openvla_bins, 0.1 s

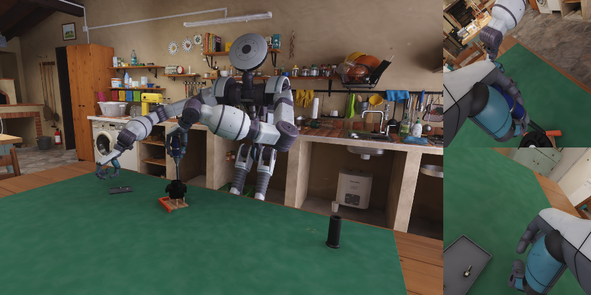R -631 175 1425, -3 98 21, -86 9 -51, 4, tips 24 40 133, 27 76 135, 8 54 93. L -216 32 1239, -5 97 24, 80 18 -57, 27, tips 21 -33 153, 33 -80 154, 9 -81 154. Base. Camera 531, 2 -98 -21

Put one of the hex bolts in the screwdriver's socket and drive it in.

128 128 128 128 128 128 8 128 128 128 128 128 128 128 128 128 127 128 128 128 128 128 25 128 128 128 128 128 128 128 128 128 128 128 128
